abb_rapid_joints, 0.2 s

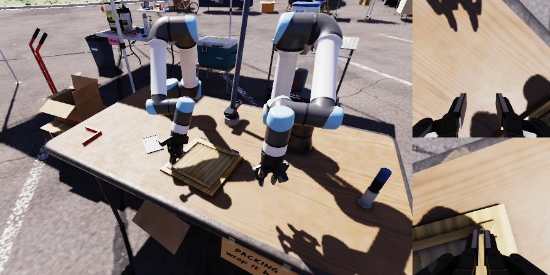R joints 29 21 116 151 107 48, 526 -86 72, 34 -14 -93, -36 -93 0, 6. L joints -9 2 118 120 90 -150, 532 361 151, 0 0 -100, 63 -78 0, 40. Camera 1122 430 773, -70 -39 -60, -47 88 -3
T_ROB_R: MoveAbsJ [29.3,21.0,116.3,150.8,107.0,48.3], vmax, fine, tool0;
T_ROB_R: g_MoveTo 6.4;
T_ROB_L: MoveAbsJ [-9.2,2.4,117.7,120.0,90.0,-150.2], vmax, fine, tool0;
T_ROB_L: g_MoveTo 40.0;

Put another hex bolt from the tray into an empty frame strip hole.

T_ROB_R: MoveAbsJ [29.2,21.7,116.8,152.2,106.9,48.1], vmax, fine, tool0;
T_ROB_R: g_MoveTo 6.2;
